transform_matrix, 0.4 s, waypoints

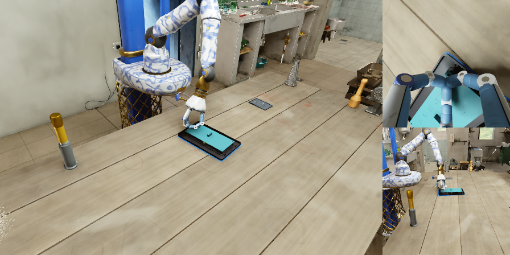R 461 -117 40, 7 -45 -89, -15 88 -45, 2, tips 0 -9 132, 7 4 132, -8 5 132. Base. Camera 1141 -741 679, -60 56 -57, 67 75 4
matrix: -0.987 -0.146 0.068 0.461 -0.161 0.880 -0.446 -0.117 0.005 -0.451 -0.893 0.040; gripper: 0.002; thumb: 0.000 -0.009 0.132; index: 0.007 0.004 0.132; middle: -0.008 0.005 0.132
base: 0.000 0.000 0.000

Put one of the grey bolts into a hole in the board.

matrix: -0.987 -0.147 0.070 0.459 -0.163 0.880 -0.445 -0.121 0.004 -0.451 -0.893 0.032; gripper: 0.000; index: 0.006 0.003 0.131; middle: -0.006 0.005 0.131
